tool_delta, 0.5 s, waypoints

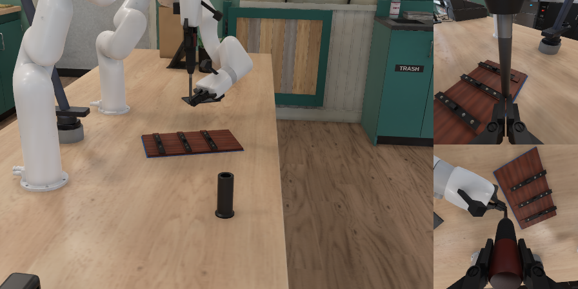R -81 265 1614, 0 100 0, -23 0 -97, 34. L -63 475 1632, -66 36 -66, -70 0 71, 2. Camera 593, 1 37 93, 100 -2 0

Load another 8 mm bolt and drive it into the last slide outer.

R500501499500500500466 L499500500500499501512
